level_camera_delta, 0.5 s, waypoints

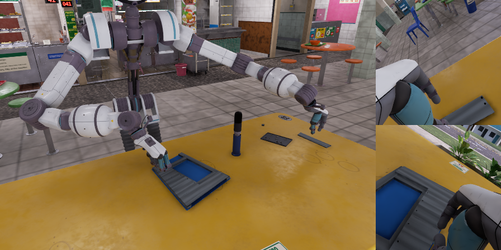R -136 641 945, 10 99 7, 71 -2 -71, 2, tips 24 42 133, 27 75 135, 9 54 93. L 692 633 1282, 1 100 2, -85 2 -52, 19, tips 22 -30 153, 22 -86 155, 9 -54 93. Base. Camera 1458, -1 42 91, 100 3 0

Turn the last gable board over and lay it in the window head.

R500500499499500500499t500502500i500499500m500500500 L498540500500500500499t500501501i500500500m500499500 B501499500
